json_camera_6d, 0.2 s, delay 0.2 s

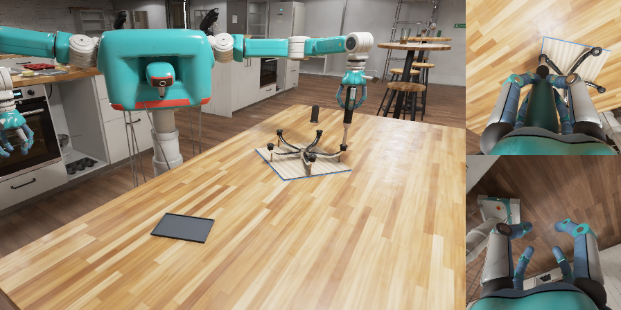R -673 -17 926, 0 91 41, -92 -17 36, 50, tips 0 -31 123, 32 0 123, 0 32 123, -32 0 123. L 425 -177 1073, 2 93 37, -31 36 -88, 23, tips 0 15 122, 14 0 121, 0 -21 122, -21 0 122. Base. Camera 512, 0 -91 -41
{"right": {"position": [-0.673, -0.017, 0.926], "rotation": [-0.392, 0.379, -0.838, -0.920, -0.165, 0.356], "gripper": 0.050, "thumb": [0.000, -0.031, 0.123], "index": [0.032, 0.000, 0.123], "middle": [0.000, 0.032, 0.123], "ring": [-0.032, 0.000, 0.123]}, "left": {"position": [0.425, -0.177, 1.073], "rotation": [0.952, 0.099, -0.290, -0.306, 0.359, -0.882], "gripper": 0.023, "thumb": [0.000, 0.015, 0.122], "index": [0.014, 0.000, 0.121], "middle": [0.000, -0.021, 0.122], "ring": [-0.021, 0.000, 0.122]}, "base": [0.000, 0.000, 0.000]}

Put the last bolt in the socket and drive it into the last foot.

{"right": {"position": [-0.672, -0.017, 0.925], "rotation": [-0.392, 0.379, -0.838, -0.920, -0.166, 0.355], "gripper": 0.050, "thumb": [0.000, -0.031, 0.123], "index": [0.031, 0.000, 0.123], "middle": [0.000, 0.031, 0.123], "ring": [-0.031, 0.000, 0.123]}, "left": {"position": [0.426, -0.172, 1.076], "rotation": [0.952, 0.105, -0.288, -0.307, 0.360, -0.881], "gripper": 0.008, "thumb": [0.000, 0.001, 0.114], "index": [-0.009, -0.009, 0.106], "middle": [-0.001, 0.011, 0.101], "ring": [0.009, -0.009, 0.103]}, "base": [0.000, 0.000, 0.000]}
